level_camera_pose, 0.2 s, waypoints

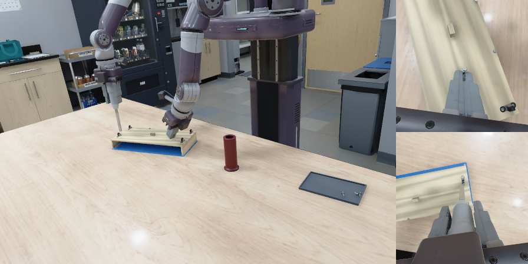R -354 298 1102, -1 100 -2, -93 0 38, 35. L -144 428 1026, -39 81 43, 74 0 67, 2. Base. Camera 487, -4 39 92, 99 10 0
R411574526499600498407500538035 L464607506461581543574500567002 B500500500

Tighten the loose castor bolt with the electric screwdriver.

R410575527499600498407500538000 L464607507461581543574500567005
